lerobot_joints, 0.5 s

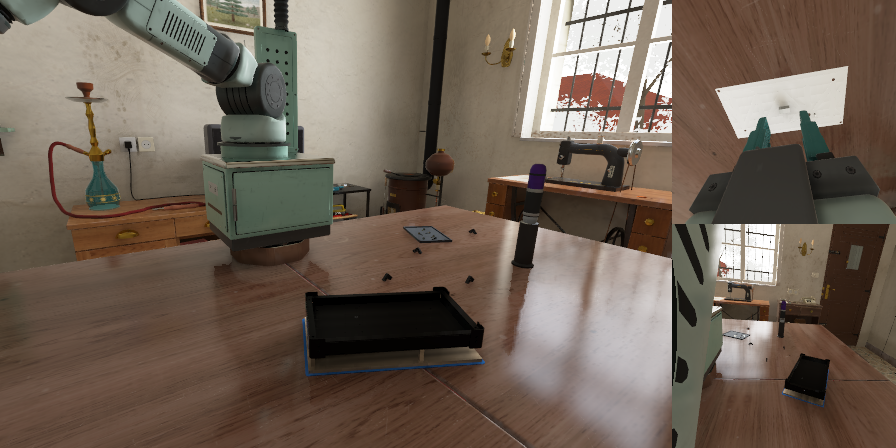R joints 55 66 -20 78 28 42 12, 220 -563 56, 0 0 -100, -99 15 0, 44. Camera 793 -322 307, -81 53 -27, 54 84 2
{"j1.pos": 55.4, "j2.pos": 65.7, "j3.pos": -20.5, "j4.pos": 77.5, "j5.pos": 28.4, "j6.pos": 42.2, "j7.pos": 12.5, "grip.pos": 47}

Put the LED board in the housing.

{"j1.pos": 55.6, "j2.pos": 66.9, "j3.pos": -20.2, "j4.pos": 77.2, "j5.pos": 28.8, "j6.pos": 41.2, "j7.pos": 12.8, "grip.pos": 40}
